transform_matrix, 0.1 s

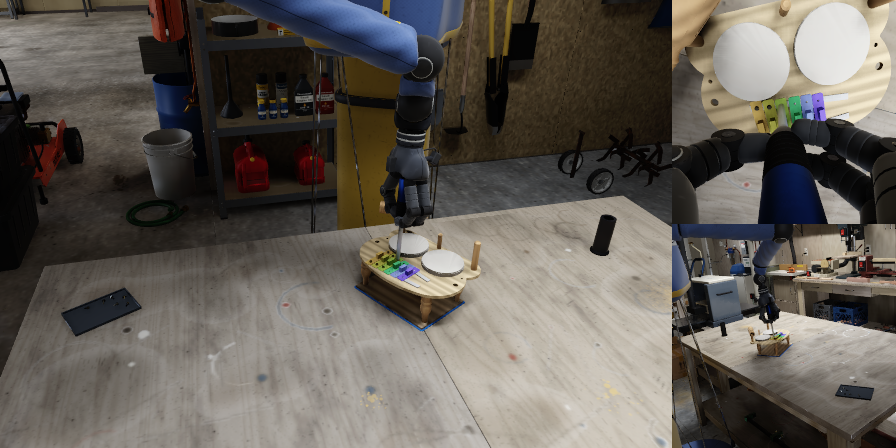R 582 188 191, 13 -3 -99, 74 67 8, 11, tips 0 -19 157, 15 15 159, -15 14 159. Base. Camera 1640 344 793, -83 -24 -50, -28 96 0
matrix: -0.665 0.736 0.128 0.582 0.739 0.673 -0.026 0.188 -0.105 0.078 -0.991 0.191; gripper: 0.011; thumb: 0.000 -0.019 0.157; index: 0.015 0.015 0.159; middle: -0.015 0.014 0.159
base: 0.000 0.000 0.000

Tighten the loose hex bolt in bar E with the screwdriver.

matrix: -0.665 0.736 0.126 0.582 0.740 0.673 -0.029 0.188 -0.106 0.074 -0.992 0.194; gripper: 0.001; thumb: 0.000 -0.004 0.148; index: 0.015 0.001 0.151; middle: -0.015 0.003 0.154
